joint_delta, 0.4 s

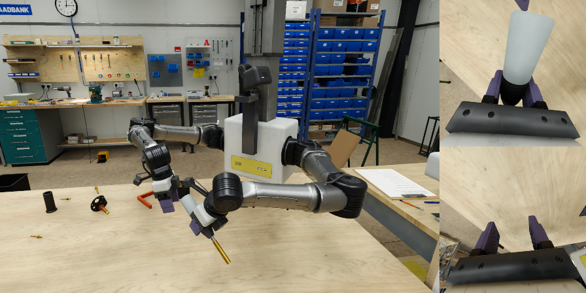R joints 106 28 -100 94 114 -81 -57, 525 -77 233, -10 17 -98, -87 -50 0, 56. L joints 93 35 -85 86 -61 74 -51, 573 92 243, -10 -57 -82, -98 18 0, 37. Torso joints 224. Base. Camera 1063 489 689, -79 -53 -32, -56 83 -1

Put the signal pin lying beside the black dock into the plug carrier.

R503518498510492490489483 L500500501499501500499463 B500500500
